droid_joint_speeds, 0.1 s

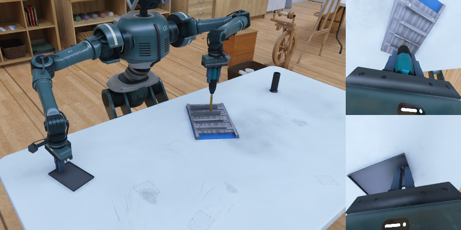R joints 65 82 -85 73 -90 77 71, 355 -607 777, -13 -3 -99, -98 -16 14, 9. L joints 108 43 -99 117 -77 87 -128, 388 147 962, 1 0 -100, -35 -94 0, 33. Torso joints 334. Base. Camera 1356 -873 1575, -67 54 -50, 62 79 3

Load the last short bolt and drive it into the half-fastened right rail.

[0.01, -0.05, 0.01, -0.08, 0.00, 0.02, -0.03, 0.91, -0.04, 0.03, -0.02, 0.03, -0.05, -0.03, 0.00, 1.00, 0.000, 0.000, 0.000, 0.00]
